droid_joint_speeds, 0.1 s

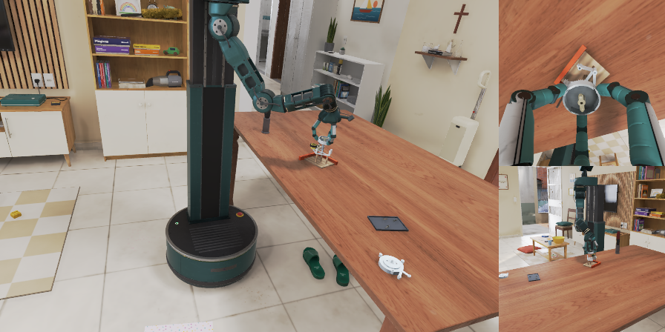R joints -55 29 83 40 -90 128, 286 446 124, -10 5 -99, 44 -89 -9, 53, tips 0 -35 152, 30 17 152, -30 17 151. Torso joints 687. Base. Camera 1449 -385 627, -83 33 -44, 34 94 8

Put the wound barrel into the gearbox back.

[0.06, 0.10, -0.31, 0.07, 0.05, -0.09, 0.74, 0.000, 0.000, 0.000, 0.000, 0.000, 0.000, 0.000, 0.000, 0.000, 0.000, 0.000, 0.000, 0.00]
